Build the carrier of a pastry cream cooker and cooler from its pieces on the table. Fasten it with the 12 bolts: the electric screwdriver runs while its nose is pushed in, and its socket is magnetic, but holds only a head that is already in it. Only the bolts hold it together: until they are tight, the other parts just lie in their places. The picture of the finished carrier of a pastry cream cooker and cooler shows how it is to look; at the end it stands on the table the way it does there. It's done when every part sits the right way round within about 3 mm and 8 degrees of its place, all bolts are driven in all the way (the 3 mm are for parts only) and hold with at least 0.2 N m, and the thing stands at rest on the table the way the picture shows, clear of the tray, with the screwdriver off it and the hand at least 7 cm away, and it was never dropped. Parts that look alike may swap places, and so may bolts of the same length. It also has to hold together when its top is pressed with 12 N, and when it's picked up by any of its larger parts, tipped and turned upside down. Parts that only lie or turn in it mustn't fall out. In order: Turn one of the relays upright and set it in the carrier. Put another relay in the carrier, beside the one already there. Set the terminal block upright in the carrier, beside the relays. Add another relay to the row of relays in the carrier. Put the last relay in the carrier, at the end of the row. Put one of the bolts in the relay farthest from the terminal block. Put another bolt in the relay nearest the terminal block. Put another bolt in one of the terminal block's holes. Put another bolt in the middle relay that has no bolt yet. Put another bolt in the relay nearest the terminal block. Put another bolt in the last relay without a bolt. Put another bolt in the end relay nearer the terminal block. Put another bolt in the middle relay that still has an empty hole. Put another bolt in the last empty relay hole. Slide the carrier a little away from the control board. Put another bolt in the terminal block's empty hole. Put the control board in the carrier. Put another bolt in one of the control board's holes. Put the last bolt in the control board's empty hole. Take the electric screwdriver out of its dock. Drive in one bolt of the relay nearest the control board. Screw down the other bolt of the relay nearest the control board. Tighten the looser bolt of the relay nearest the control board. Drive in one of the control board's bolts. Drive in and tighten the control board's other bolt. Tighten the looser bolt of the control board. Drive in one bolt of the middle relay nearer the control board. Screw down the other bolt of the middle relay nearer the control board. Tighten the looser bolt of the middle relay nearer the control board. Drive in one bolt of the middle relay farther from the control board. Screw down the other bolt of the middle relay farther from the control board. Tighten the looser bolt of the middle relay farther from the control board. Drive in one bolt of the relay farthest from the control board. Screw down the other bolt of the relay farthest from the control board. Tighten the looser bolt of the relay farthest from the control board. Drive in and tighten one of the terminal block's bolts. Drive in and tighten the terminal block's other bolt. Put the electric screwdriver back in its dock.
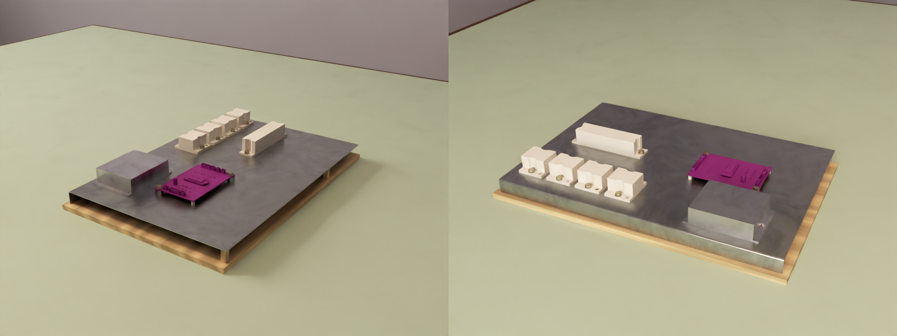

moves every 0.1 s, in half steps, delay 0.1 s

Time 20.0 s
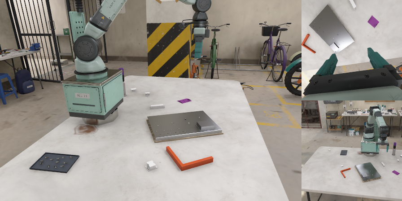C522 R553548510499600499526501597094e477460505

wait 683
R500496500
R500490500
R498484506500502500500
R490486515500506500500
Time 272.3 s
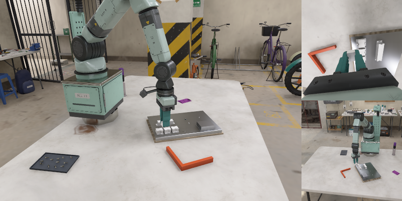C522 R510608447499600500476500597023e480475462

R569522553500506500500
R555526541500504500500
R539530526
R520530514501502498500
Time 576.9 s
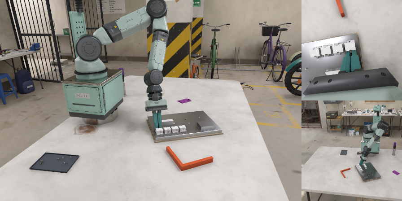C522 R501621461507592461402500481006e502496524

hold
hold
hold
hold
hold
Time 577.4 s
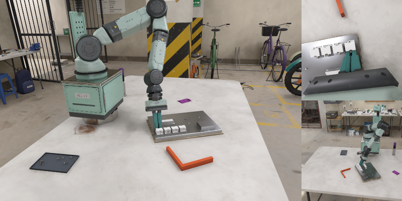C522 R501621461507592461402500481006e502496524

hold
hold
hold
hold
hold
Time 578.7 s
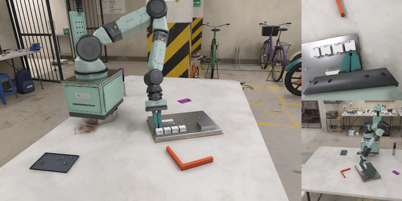C522 R501621461507592461402500481006e502496524

hold
hold
hold
hold
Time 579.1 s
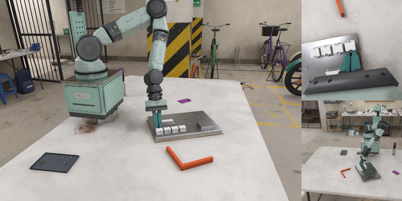C522 R501621461507592461402500481006e502496524

hold
hold
hold
hold
hold
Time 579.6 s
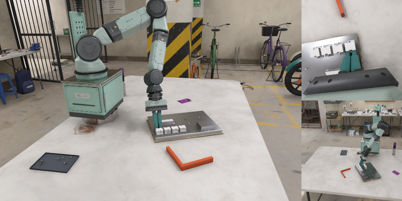C522 R501621461507592461402500481006e502496524

hold
hold
hold
hold
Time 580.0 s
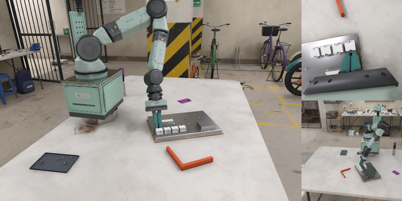C522 R501621461507592461402500481006e502496524

hold
hold
hold
hold
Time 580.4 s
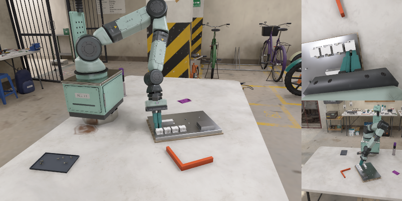C522 R501621461507592461402500481006e502496524

hold
hold
hold
hold
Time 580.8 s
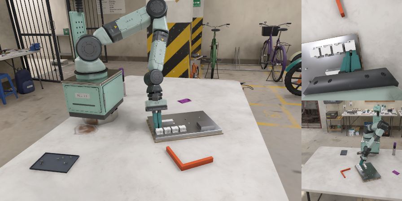C522 R501621461507592461402500481006e502496524

R500500500500500500514
R500500500500500500506
hold
hold
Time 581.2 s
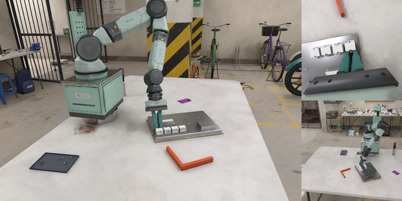C522 R501621461507592461402500481018e502496524

R500502500500500500495
hold
R500500500
R501496503
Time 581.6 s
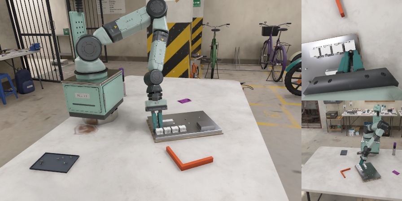C522 R501621461507592461402500481014e502496524

R501488503
R497476503502502501500
R493464502504504501500
R485462490507512505503
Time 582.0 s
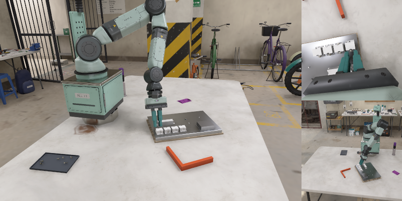C522 R500617461506592462402500482014e501493523

R475464477512522509500
R470466467515528510500
R469468460518528509495
R466470454518530509500
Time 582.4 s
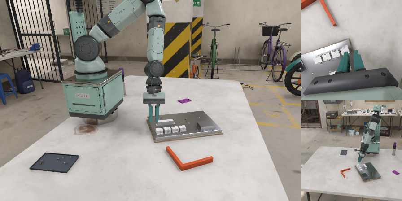C522 R495609456495595470400494498017e495478505

R466470454520532510500
R466472456521530506506
R464472456522530504500
R457476455525530503500
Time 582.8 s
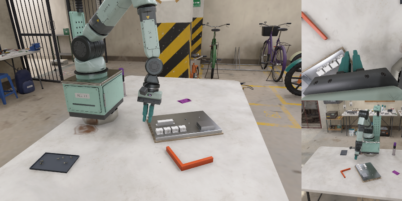C522 R488603446485598486403488519012e480468474

R452482458526530500500
R448486458526528495500
R448488458524526492500
R445492459525526491500
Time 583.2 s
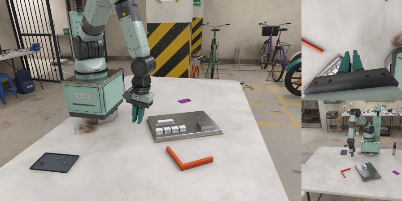C522 R477599437485599507408484537012e461466453

R446496462524526488500
R444500463524526484500
R445504465522524483500
R438506467523524481500
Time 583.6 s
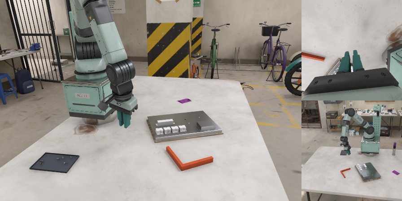C522 R466598429498596527415485551012e440469439

R437508469521522478500
R432510467520524478500
R437512469517524479500
R436514471516524476500
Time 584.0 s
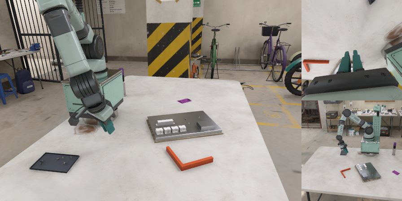C522 R452600422519590540423489563012e416476430

R437514473516524476500
R437516475516526476500
R432520477513526477500e407552502
R428524480511526477500
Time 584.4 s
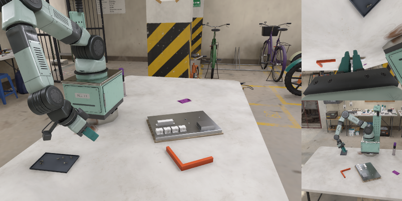C522 R438603417542579544434493575012e393486428

R429526483510526476500
R430526487510526476500
R435526490508524480500
R442526490507522481500
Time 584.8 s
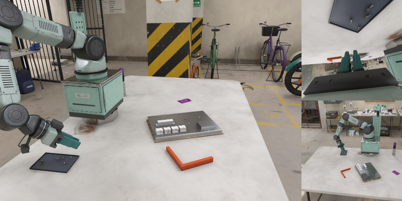C522 R423609413563567539449498586012e374499431

R450524491504518484500
R462526493503514488500
R476528495503510493500
R486528497501506496500
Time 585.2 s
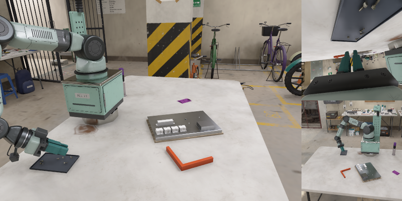C522 R414614412574558533460499592012e362510435

R496520500
R499512502
R500504500500500500500
hold
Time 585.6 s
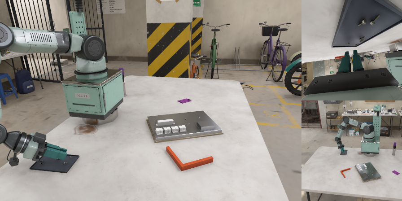C522 R412618412575557532461499592012e360515435

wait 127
R500502500
R501506498
R500512496
R500520496
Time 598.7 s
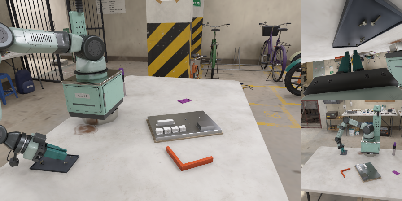C522 R413618411575557532461499592012e360516435

R501526498
R501522498
R501514498
hold
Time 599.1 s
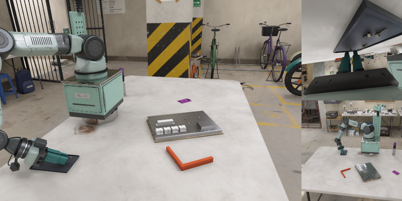C522 R413623410575557532461499592012e361520434

R500502500500500500496
hold
hold
R500500500500500500497
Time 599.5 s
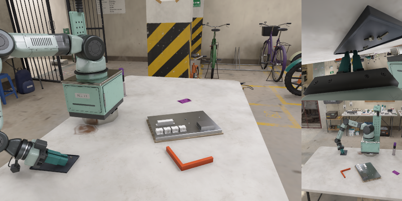C522 R413624410576557532461499592007e361521434

hold
hold
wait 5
Re490506509
hold
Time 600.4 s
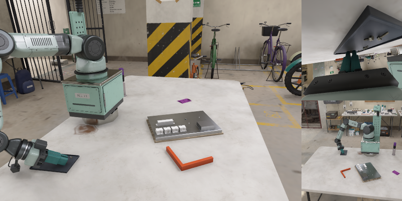C522 R413624410575557532461499592006e361521434

hold
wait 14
R500498500
R500490500
R503478499
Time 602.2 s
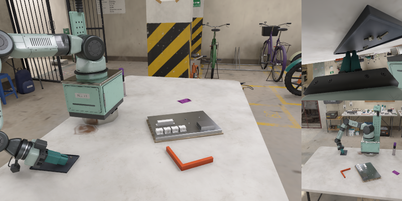C522 R413623411575557532461499592006e359522435

R509466495499504502500
R518458488498508506500
R531454480496514511500
R548448472494520515500
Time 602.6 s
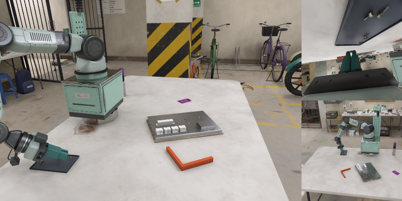C522 R416616409575560528465500594006e360515436

R560444463495526517500
R566442459496528522500
R568440458497530525500
R567444462498532523500
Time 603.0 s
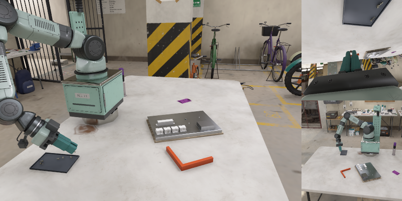C522 R429604401569572512484499599006e367498436

R565452472498530521500
R566458481499530523500
R563464486501530524500
R562470490502530522500
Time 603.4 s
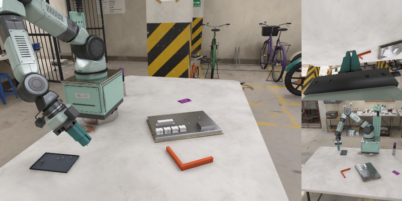C522 R443594395556583497507499600006e383481437

R562478496504530523500
R563484503506530524500
R565486510506530522500
R564488517506530522500
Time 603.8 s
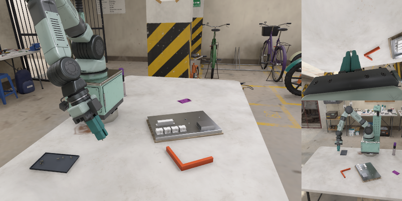C522 R456589395540591489529499596006e406468438

R567490522508532523500
R563496527511530521500
R563500531513530520500
R561504535513530520500
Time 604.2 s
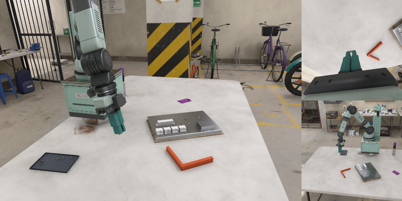C522 R470588400522597488550499586006e437462446

R560506539513530520500
R557512540514530519500
R556518544514530519500
R550524548517530517500
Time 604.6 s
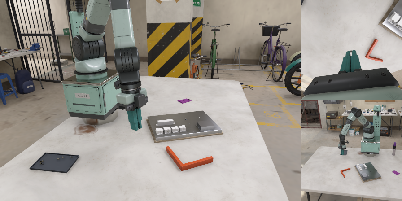C522 R482590408506600495569500573006e462465456

R547530555518530516500
R544534558520532514500
R542534564520530514500
R539538569521530513500
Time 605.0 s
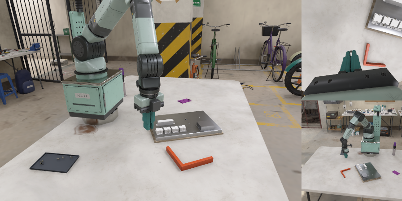C522 R492596420494599509584500555006e477472462

R533544573520530510500
R527546573520530508500
R528544571521528506500
R527540562519524505500
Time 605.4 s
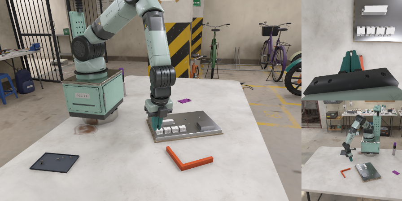C522 R498605435490596525594501535006e486481464

R524538554516522504500
R520536542512516503500
R514536531508512501500
R507534520506508500500
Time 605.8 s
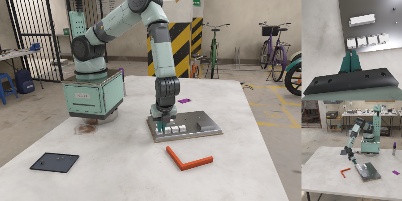C522 R503613446491593537598501522006e490488462

R502528512
R500518504
hold
hold
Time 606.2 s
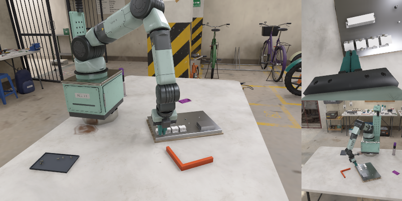C522 R504619448492592539598500519006e492492460

R500500500
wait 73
R496502499
R493504497
R494504500
R497504501
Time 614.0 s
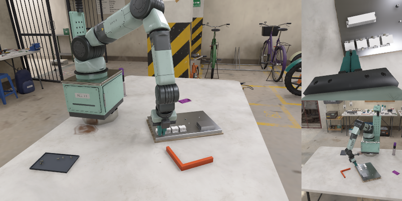C522 R503619448492592539598500519006e492493460

hold
R500502500
R500502500
hold
